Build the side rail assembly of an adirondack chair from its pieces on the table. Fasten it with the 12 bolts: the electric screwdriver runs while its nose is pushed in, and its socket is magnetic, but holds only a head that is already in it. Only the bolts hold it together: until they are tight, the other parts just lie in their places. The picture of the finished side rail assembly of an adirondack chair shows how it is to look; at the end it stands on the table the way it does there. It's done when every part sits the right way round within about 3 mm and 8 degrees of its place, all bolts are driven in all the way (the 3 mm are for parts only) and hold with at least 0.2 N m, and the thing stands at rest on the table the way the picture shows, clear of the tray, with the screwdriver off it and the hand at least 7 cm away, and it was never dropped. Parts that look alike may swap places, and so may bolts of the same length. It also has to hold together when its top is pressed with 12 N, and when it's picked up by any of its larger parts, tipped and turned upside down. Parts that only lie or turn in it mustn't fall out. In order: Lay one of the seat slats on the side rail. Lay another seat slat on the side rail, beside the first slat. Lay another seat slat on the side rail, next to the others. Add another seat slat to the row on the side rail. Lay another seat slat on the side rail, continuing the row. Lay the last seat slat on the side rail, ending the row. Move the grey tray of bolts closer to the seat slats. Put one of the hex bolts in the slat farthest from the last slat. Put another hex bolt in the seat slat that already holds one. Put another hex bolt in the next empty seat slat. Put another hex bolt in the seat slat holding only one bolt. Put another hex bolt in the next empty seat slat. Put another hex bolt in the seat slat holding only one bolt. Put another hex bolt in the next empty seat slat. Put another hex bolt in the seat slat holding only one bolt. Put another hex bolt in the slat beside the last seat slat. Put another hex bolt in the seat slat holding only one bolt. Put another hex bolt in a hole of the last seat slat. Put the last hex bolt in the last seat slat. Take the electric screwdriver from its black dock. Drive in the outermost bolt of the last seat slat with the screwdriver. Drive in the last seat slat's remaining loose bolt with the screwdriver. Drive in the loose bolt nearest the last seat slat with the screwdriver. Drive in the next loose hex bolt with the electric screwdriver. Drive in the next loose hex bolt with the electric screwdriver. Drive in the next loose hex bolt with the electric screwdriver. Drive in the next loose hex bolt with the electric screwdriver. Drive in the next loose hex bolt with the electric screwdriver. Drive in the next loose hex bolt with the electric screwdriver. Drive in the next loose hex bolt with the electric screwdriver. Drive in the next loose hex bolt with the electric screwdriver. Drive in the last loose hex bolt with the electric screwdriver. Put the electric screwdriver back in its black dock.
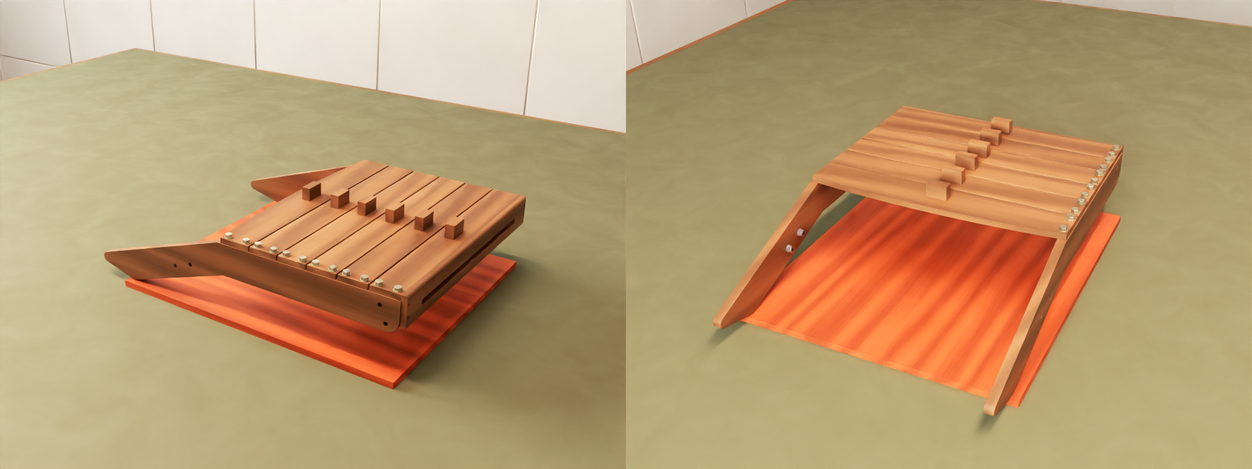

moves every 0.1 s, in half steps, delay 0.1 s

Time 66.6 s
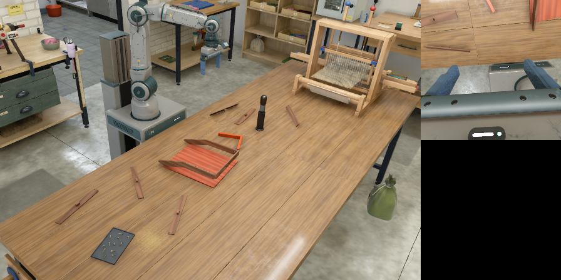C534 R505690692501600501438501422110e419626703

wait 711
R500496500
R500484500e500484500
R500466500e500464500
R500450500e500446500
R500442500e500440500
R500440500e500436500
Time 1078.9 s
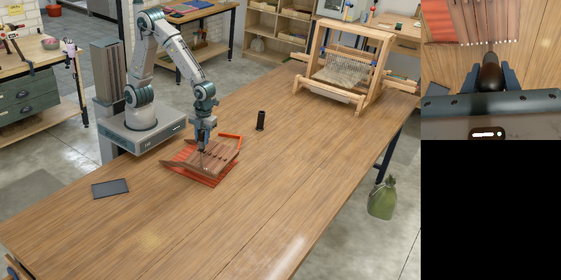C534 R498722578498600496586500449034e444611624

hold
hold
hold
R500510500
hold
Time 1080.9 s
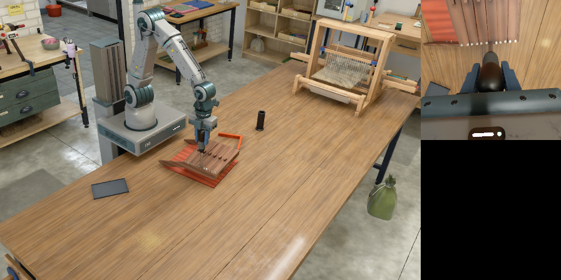C534 R498723578498600496586500449034e444612624

hold
hold
hold
hold
Re497504490
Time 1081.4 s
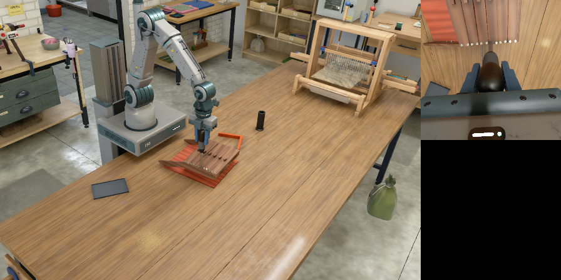C534 R498723578498600496586500449034e444612624

R500506500
R500500500
R502498502498500500500
R504500504496500502500
R505502509491500505500
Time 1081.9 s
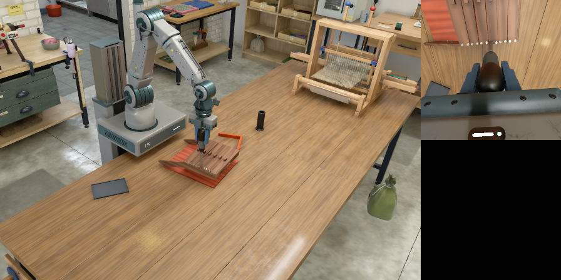C534 R498722579498600495586500449034e443612624

R507504513487500507500
R510504517485500509500
R512504519483500508500
R512506519483500510500
R512506521483500510500
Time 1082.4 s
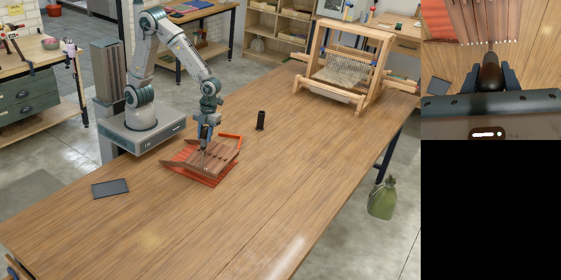C534 R501722583490598483586500449034e445611627

R510508519483500510500
R510510519485500509500
R508510517487500509500
R508510517487500509500
R507508515489500507500
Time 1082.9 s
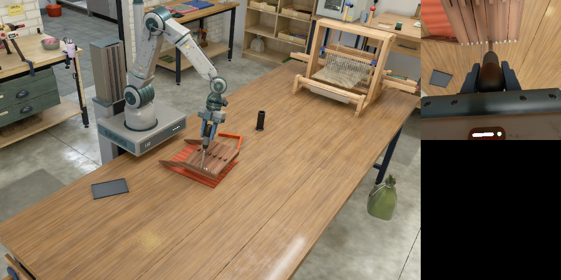C534 R504723588482593469586500449034e450612629

R505508513491500505500
R503506508494500503500
R503504506496500504500
R502500504
R500494502
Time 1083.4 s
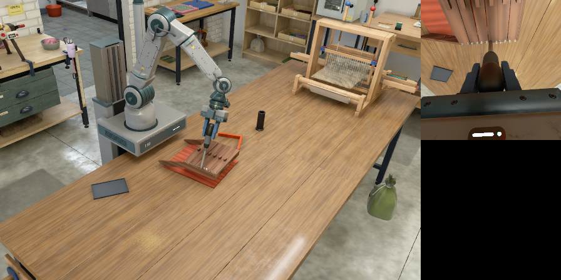C534 R505724590478590462586500450034e454613630

R496484498504500498500
R495478491506500497500
R492476483513500491500
R488476477519500488500
R485480470523500486500
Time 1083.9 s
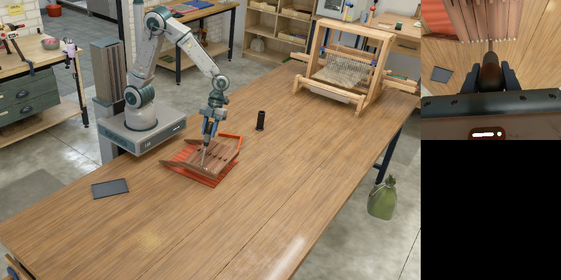C534 R503720588483594470586500450034e448611631

R485488468525500486500
R485494468526500484500
R485496468524500484500
R485496470521502486500
R488498477517502490500
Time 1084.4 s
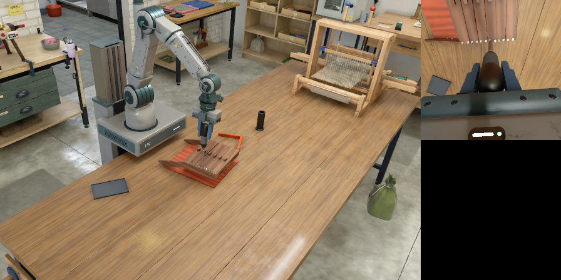C534 R500718580495599491586500449034e442611627

R493500485511500493500
hold
hold
hold
hold
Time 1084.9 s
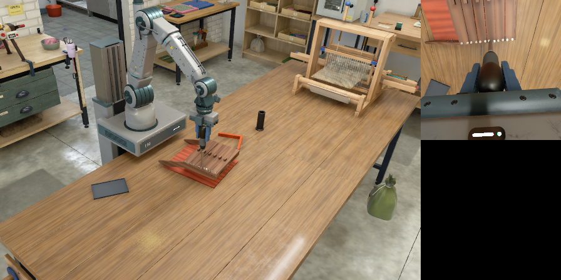C534 R499718578498600496586499449034e442611626

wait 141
R500498500502500500500
R502498496
R507498493
R511498491502500502500
R511500489
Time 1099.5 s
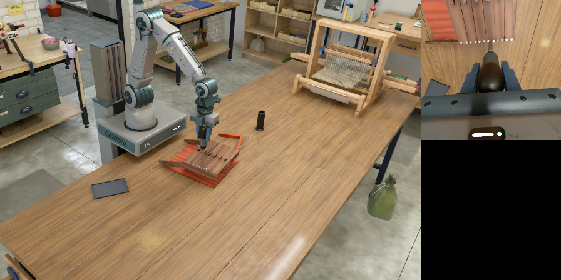C534 R500718577498600497586501450034e443612624

R509500491
R507500495502500500500
R502498498
hold
hold
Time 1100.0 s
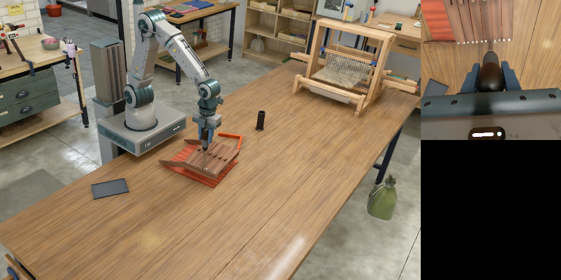C534 R502718575497600498586502450034e445612622

hold
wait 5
R502500500
R502506500
R502510500
R500512500
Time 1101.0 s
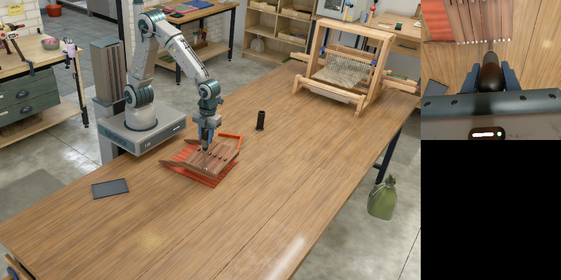C534 R502719575497600498586502450034e445613622

R500512500
R500512500
R500510500
R500508500
hold
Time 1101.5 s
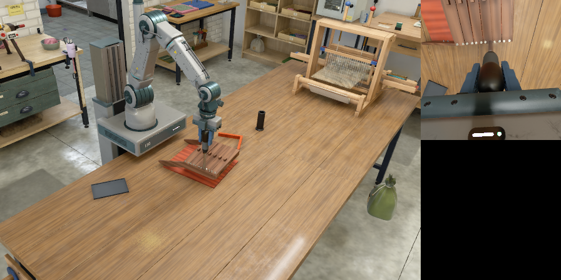C534 R502721575497600498586502450034e446613621

R500508502498500498500
R500510504
hold
R500508502498500500500
R500508502
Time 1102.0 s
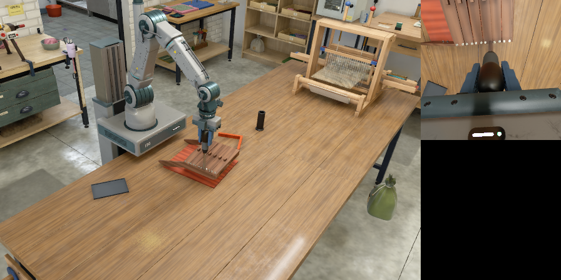C534 R502722576497600497586501449034e446613621

R500508502
hold
R500510500
hold
hold
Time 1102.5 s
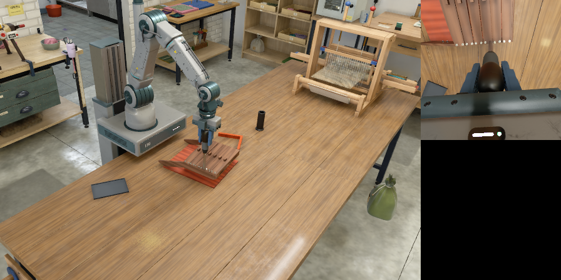C534 R502722576497600496586501450034e446613622

hold
R500510502
hold
hold
hold
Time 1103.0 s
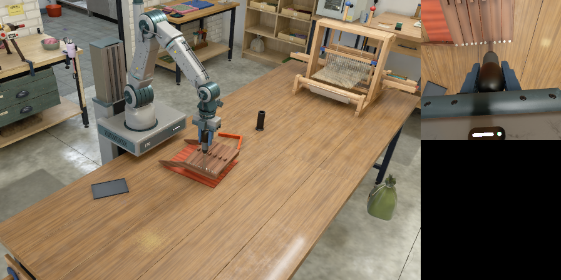C534 R502722576497600496586500449034e446613622

R500510500
hold
hold
hold
hold
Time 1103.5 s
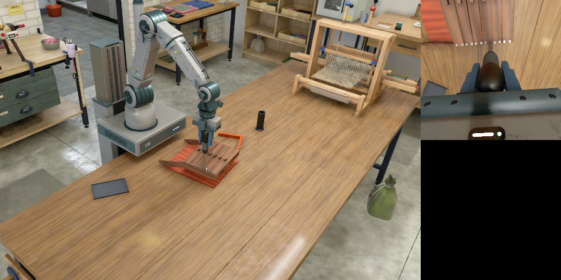C534 R502722576497600496586501450034e446613621

R500510500
hold
hold
R500510500
hold
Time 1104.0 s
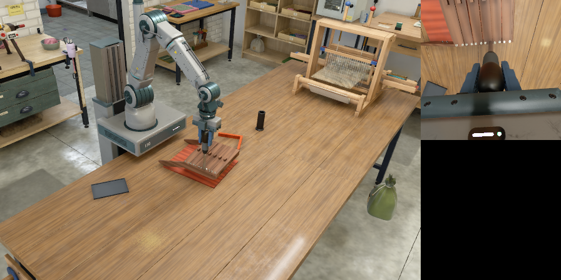C534 R502722576497600496586501450034e446613621

R500510500
hold
hold
hold
R500510500
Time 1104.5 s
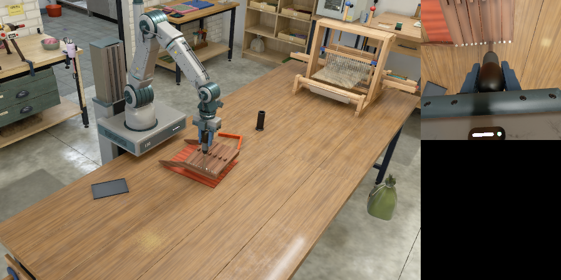C534 R502723576497600496586501450034e446613621

hold
hold
hold
hold
hold
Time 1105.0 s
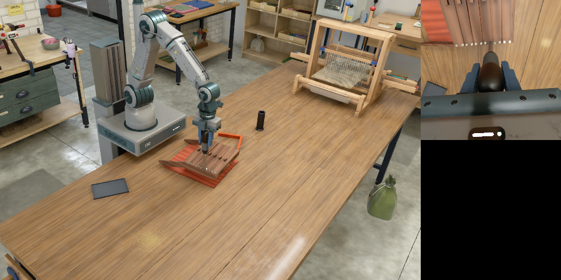C534 R502723576497600496586501450034e446613621

hold
hold
hold
Re497502492
R498504500
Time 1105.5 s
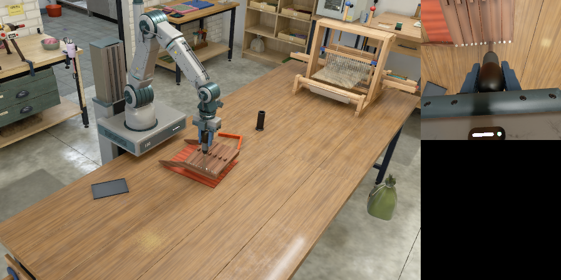C534 R502723576497600496586501450034e446613621

R498500500
R500498504496500500500
R503500506494500503500
R507502511489500505500
R509504513489500507500
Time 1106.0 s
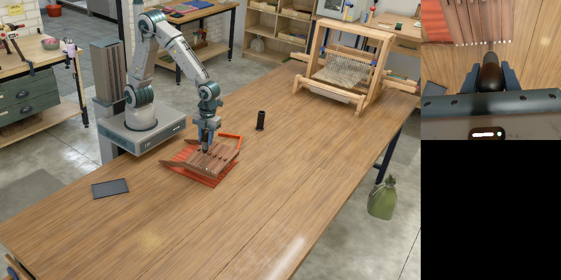C534 R502722577496600493586500450034e446613622

R510504517485500509500
R512504519483500510500
R512506519483500510500
R512508519483500508500
R510508519483500508500
